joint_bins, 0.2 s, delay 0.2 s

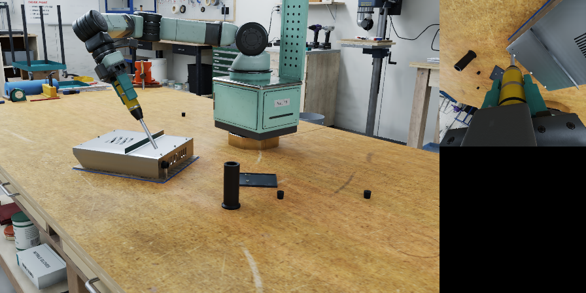R joints 41 84 89 79 126 -87 -139, 520 25 992, -26 43 -86, -12 -90 -42, 36. Camera 1094 1133 1217, -61 -74 -29, -78 63 1

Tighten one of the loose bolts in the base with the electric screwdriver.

128 128 128 128 128 128 128 70
